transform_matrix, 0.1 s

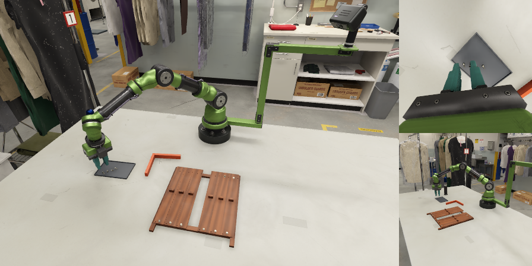R 385 -407 54, -10 -16 -98, -85 52 0, 24. Camera 987 174 691, -80 -21 -56, -24 97 -2
matrix: -0.514 -0.852 -0.099 0.385 -0.836 0.523 -0.163 -0.407 0.191 -0.001 -0.982 0.054; gripper: 0.024

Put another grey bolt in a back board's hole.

matrix: -0.480 -0.873 -0.091 0.381 -0.856 0.488 -0.169 -0.416 0.192 -0.003 -0.981 0.040
